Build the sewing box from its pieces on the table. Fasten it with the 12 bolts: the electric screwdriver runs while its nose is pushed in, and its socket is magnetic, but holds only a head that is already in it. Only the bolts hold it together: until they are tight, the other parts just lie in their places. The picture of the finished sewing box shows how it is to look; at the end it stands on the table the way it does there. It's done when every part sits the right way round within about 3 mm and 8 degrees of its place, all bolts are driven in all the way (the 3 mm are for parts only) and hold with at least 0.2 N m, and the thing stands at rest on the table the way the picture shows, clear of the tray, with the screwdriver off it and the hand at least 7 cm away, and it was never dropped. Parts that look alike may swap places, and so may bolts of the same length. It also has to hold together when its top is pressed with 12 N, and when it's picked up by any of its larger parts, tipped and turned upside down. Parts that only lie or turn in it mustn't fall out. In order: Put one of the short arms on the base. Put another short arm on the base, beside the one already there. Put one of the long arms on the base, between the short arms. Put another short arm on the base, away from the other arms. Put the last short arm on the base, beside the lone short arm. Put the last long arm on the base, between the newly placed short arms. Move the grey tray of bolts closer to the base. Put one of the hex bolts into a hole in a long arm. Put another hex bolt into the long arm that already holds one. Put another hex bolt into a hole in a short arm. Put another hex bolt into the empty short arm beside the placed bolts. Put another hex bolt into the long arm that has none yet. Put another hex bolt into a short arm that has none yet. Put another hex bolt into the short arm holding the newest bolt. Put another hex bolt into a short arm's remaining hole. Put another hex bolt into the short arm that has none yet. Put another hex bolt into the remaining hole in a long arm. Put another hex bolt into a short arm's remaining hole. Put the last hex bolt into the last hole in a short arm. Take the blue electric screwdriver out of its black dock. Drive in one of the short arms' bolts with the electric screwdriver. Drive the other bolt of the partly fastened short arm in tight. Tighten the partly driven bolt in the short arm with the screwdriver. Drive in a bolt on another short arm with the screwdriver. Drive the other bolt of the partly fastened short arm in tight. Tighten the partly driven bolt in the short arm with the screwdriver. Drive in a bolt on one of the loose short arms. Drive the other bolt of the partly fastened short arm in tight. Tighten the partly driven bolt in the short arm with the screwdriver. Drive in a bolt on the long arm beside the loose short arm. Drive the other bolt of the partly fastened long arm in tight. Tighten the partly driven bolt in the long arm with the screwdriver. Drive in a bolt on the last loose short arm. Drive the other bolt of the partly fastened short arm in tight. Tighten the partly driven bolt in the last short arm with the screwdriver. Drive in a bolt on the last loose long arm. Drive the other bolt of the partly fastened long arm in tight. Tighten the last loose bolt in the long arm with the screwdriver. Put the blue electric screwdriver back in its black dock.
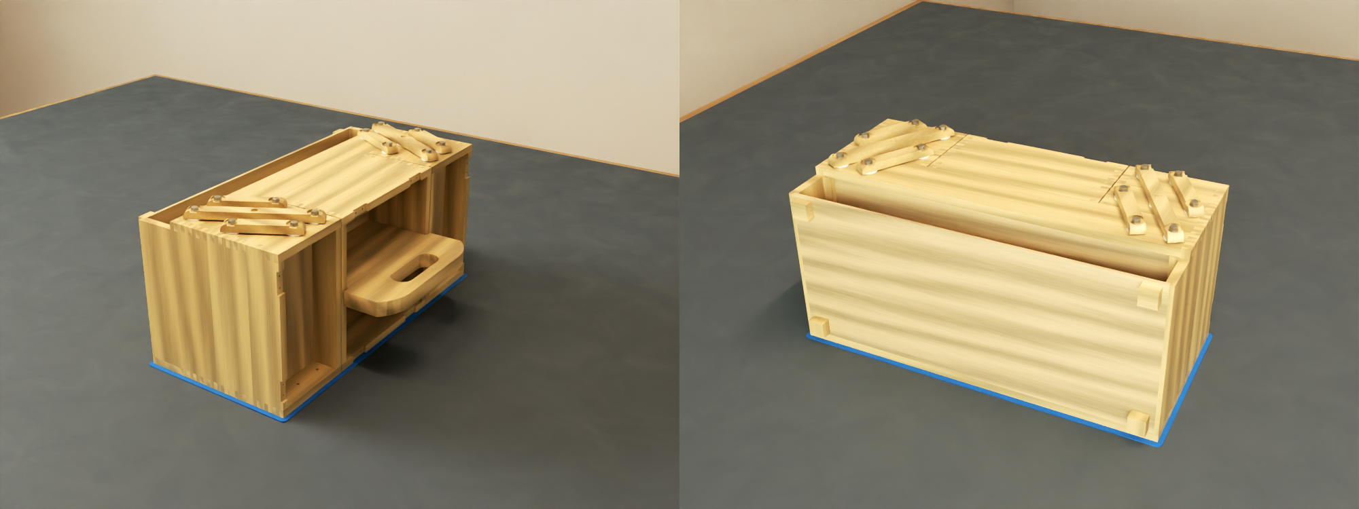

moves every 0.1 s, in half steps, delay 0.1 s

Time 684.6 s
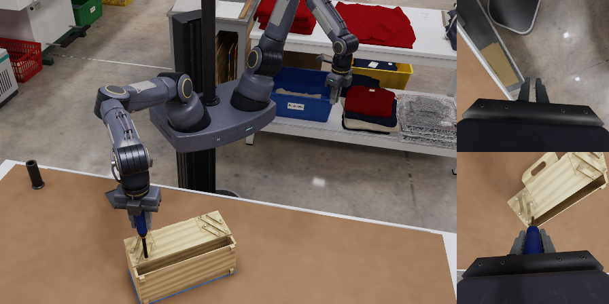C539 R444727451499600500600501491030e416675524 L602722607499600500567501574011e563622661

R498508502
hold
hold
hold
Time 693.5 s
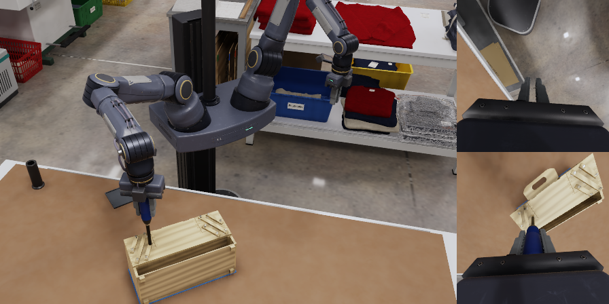C539 R445727463500600500600500490030e407669531 L602722607499600500567501574011e563622661

hold
hold
hold
hold
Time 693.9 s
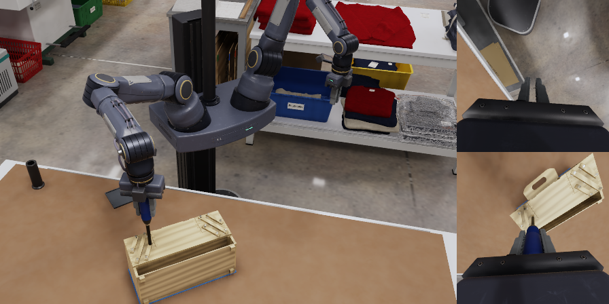C539 R445727463500600500600500490030e407669531 L602722607499600500567501574011e563622661

hold
hold
hold
hold
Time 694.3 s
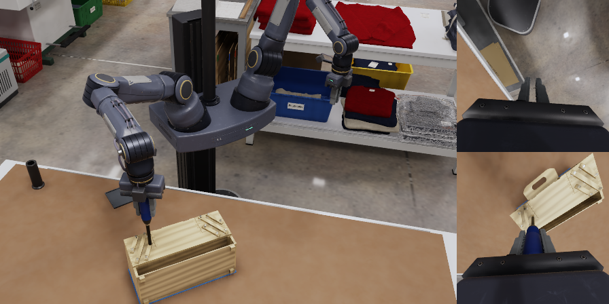C539 R445727463500600500600500490030e407669531 L602722607499600500567501574011e563622661

hold
hold
hold
hold
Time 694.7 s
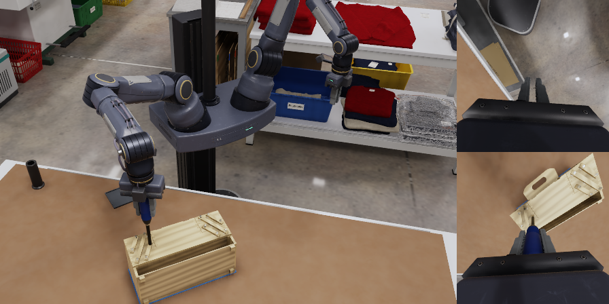C539 R445727463500600500600500490030e407669531 L602722607499600500567501574011e563622661

hold
hold
hold
hold
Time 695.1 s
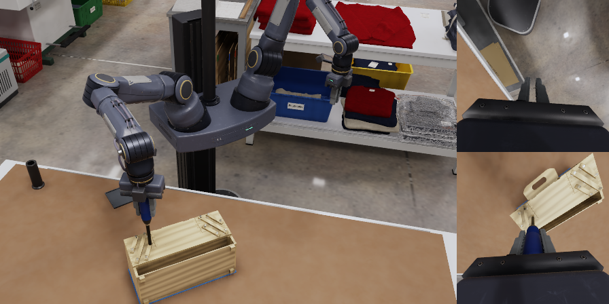C539 R445727463500600500600500490030e407669531 L602722607499600500567501574011e563622661

hold
hold
R500508502
R499506504
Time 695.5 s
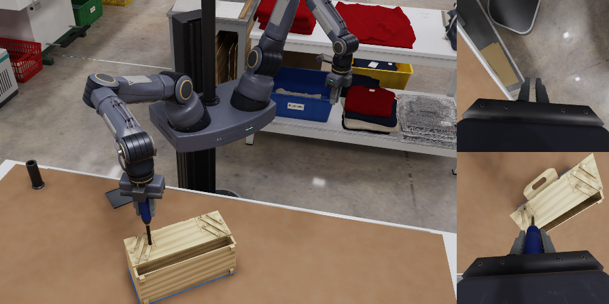C539 R445727463500600500600500490030e407669531 L602722607499600500567501574011e563622661

R499500504
R499494504
R500490502
R498484502
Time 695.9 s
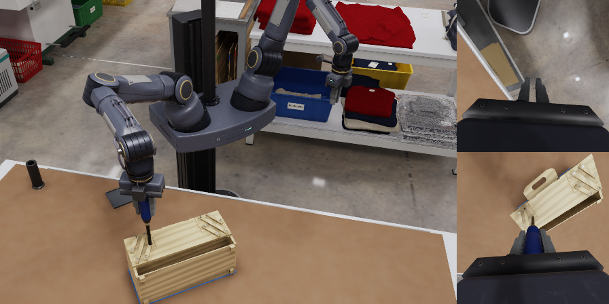C539 R445726463500600500600500490030e407669532 L602722607499600500567501574011e563622661

R495472503498500498500e497496504
R487466504496500497500
R471480501493500493500
R456492498492500488500
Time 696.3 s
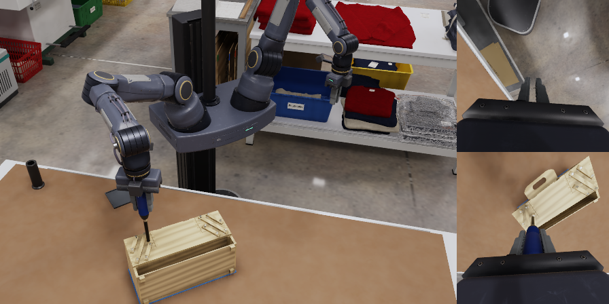C539 R442721463503600498599497490030e405667534 L602722607499600500567501574011e563622661

R446498496491500484500
R444498496489500484500
R448498497488500486500e460514531
R460500499492500490500
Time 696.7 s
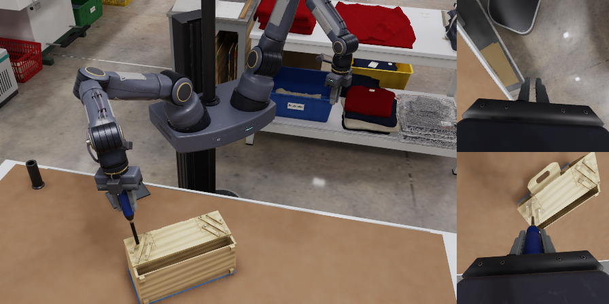C539 R432722462513599492599487491030e398668539 L602722607499600500567501574011e563622661

R476506500495500493500
R490508500
R498508502
R499504504
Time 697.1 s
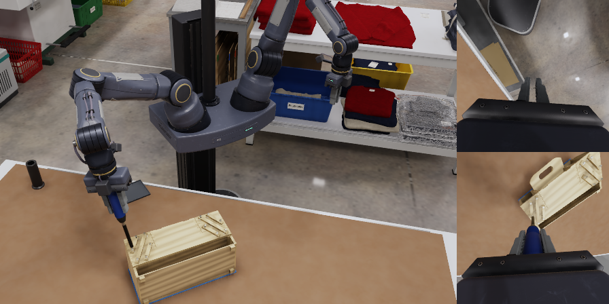C539 R427724461517598489598482492030e394671543 L602722607499600500567501574011e563622661

hold
hold
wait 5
R502498502
R502500502
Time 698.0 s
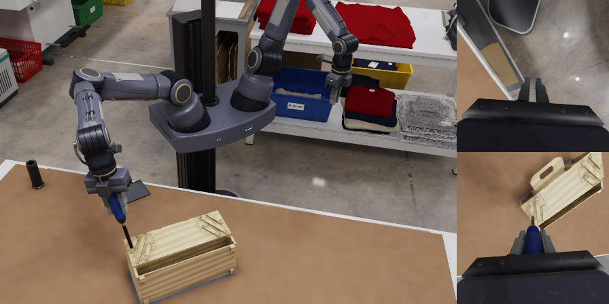C539 R427724461517598489598482491030e394671543 L602722607499600500567501574011e563622661

R502502502
R502502502
hold
R504498503500500502500
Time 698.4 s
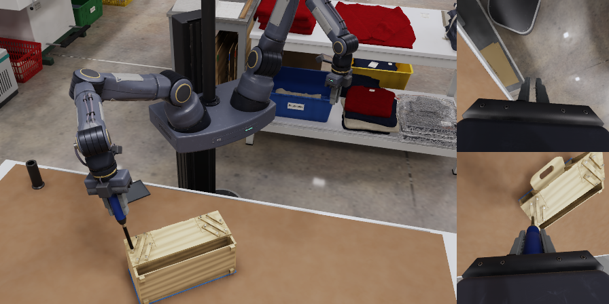C539 R427725461517598489598482491030e394671542 L602722607499600500567501574011e563622661

R504498503502500502500
R508496499505500507500
R511494496506500509500
R513494494508500512500
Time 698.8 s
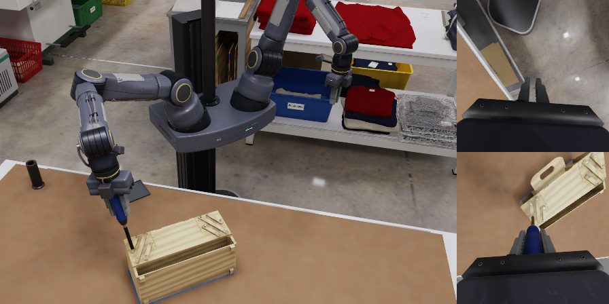C539 R428725461513599491599486491030e395671541 L602722607499600500567501574011e563622661

R513494494508500512500
R516496493508500514500
R514496492508500514500
R511496496506500509500
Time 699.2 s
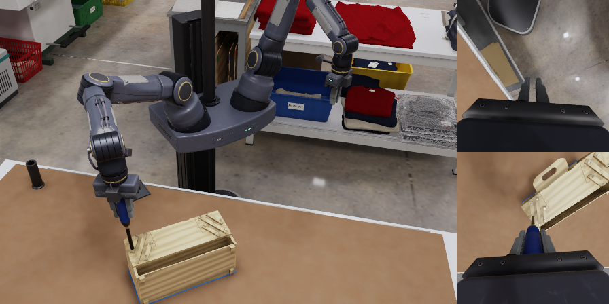C539 R431725458503600498599497490030e404670533 L602722607499600500567501574011e563622661

R509496498503490507500
R504496501501452504500e508510489
R502496502500416502500
R502496502500398500500
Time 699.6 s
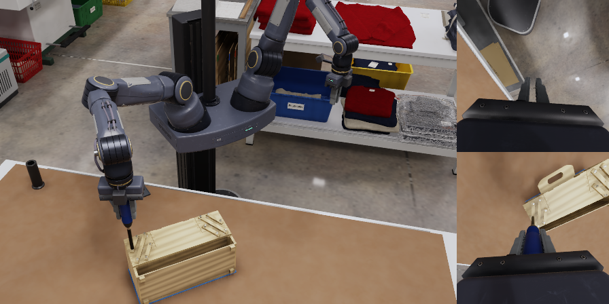C539 R433725458500600500598500522030e406672531 L602722607499600500567501574011e563622661

R502496502500414500500e499510496
R502496502500488500500
R499498504500564500500
R499496504500598500500e504492501
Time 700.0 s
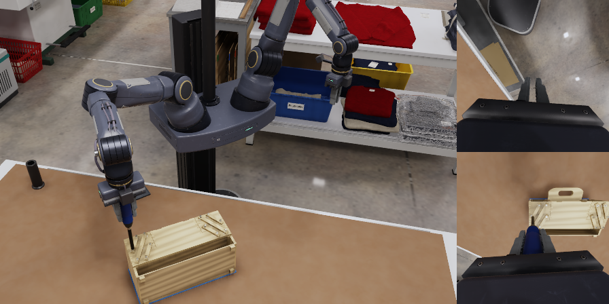C539 R433725458500600500590500543030e406673531 L602722607499600500567501574011e563622661

R499496504500604500500
R500498502500602500500
R499498504500606500500e504490503
R501498504500606500500
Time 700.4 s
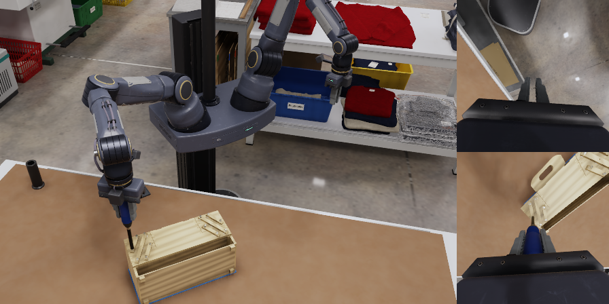C539 R433725458500600500591500459030e407670531 L602722607499600500567501574011e563622661

R501498504500584500500
R502498502500510500500e500504498
R500498502500436500500
R500498502500400500500
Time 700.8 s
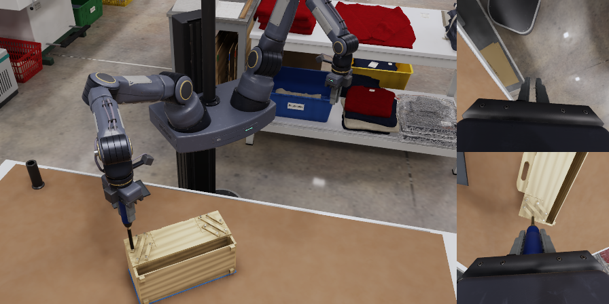C539 R433725458500600500586500448030e407670532 L602722607499600500567501574011e563622661

R500500502500404500500e497514495
R500500502500444500500
R500500502500480500500
hold
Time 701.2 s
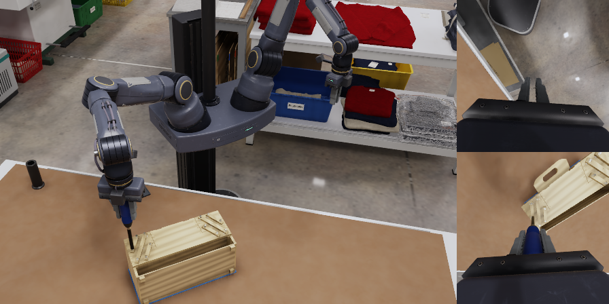C539 R433725458500600501600500490030e406671531 L602722607499600500567501574011e563622661

hold
hold
hold
hold
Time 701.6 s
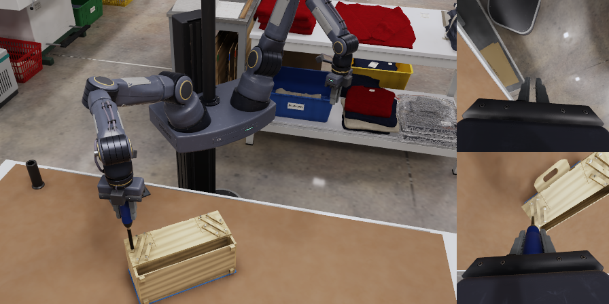C539 R433725458500600501600500491030e406671531 L602722607499600500567501574011e563622661

hold
hold
hold
hold
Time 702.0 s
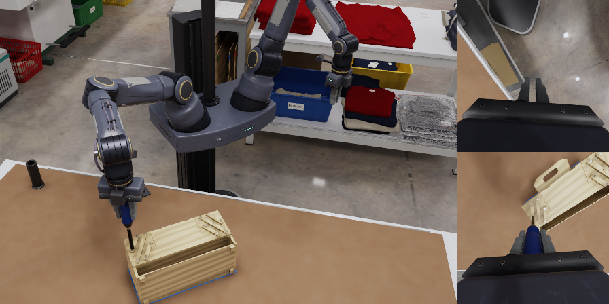C539 R433725458500600501600500491030e406671531 L602722607499600500567501574011e563622661

R500498502
R500498500
R498498500
R498498500
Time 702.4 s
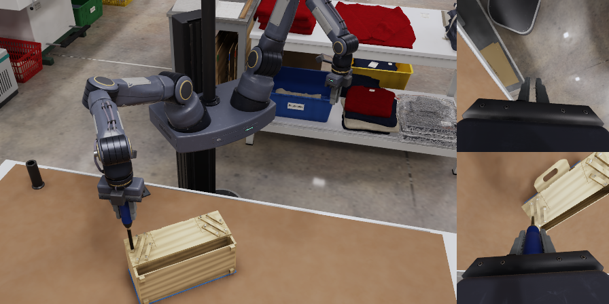C539 R433725457500600501600500491030e407671531 L602722607499600500567501574011e563622661

hold
hold
hold
hold
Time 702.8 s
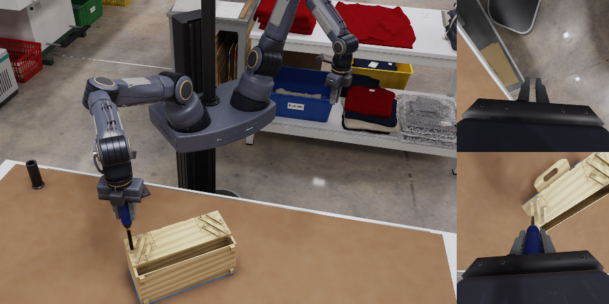C539 R432725457500600501600500490030e407671531 L602722607499600500567501574011e563622661

hold
hold
R500500502
R502504502
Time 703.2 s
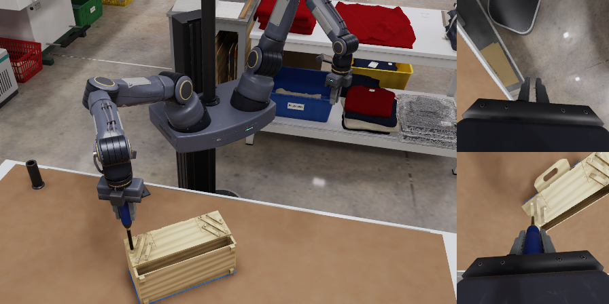C539 R432725457500600501600500490030e407671531 L602722607499600500567501574011e563622661

R502508502
R502510502
hold
hold
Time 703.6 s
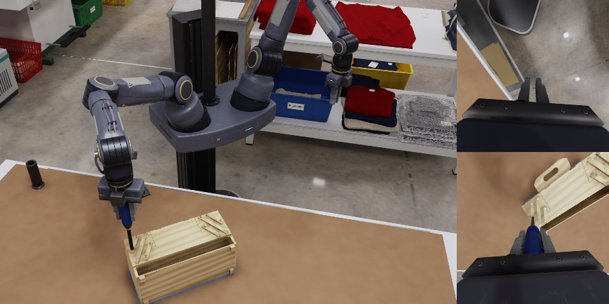C539 R433726457500600501600501490030e407672531 L602722607499600500567501574011e563622661

R500506502
hold
hold
hold
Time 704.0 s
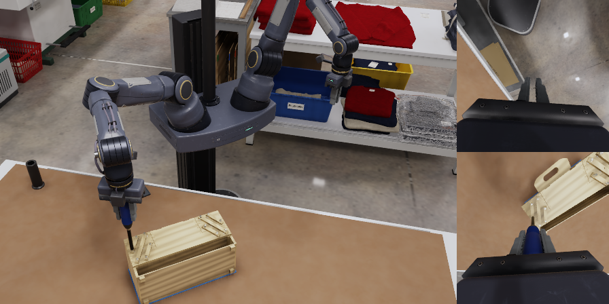C539 R433726457500600501600501490030e407672531 L602722607499600500567501574011e563622661

R500508502
hold
hold
hold
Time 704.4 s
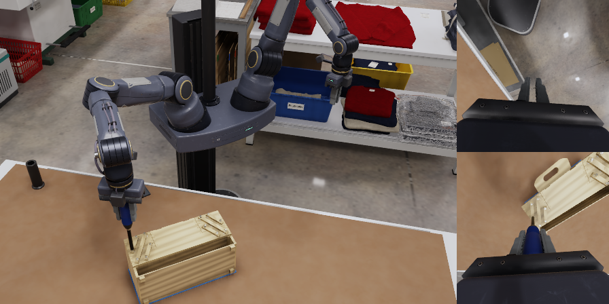C539 R433726457500600501600500490030e407672531 L602722607499600500567501574011e563622661

hold
R500508502
hold
hold
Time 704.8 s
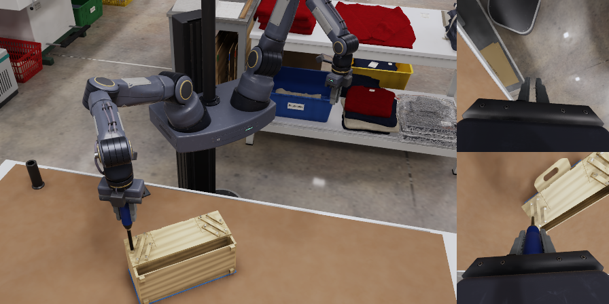C539 R433726457500600501600500490030e407672531 L602722607499600500567501574011e563622661

hold
hold
hold
hold
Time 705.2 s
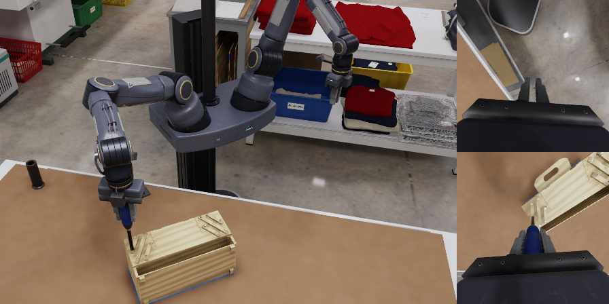C539 R433726457500600501600500490030e407672531 L602722607499600500567501574011e563622661

hold
hold
hold
hold
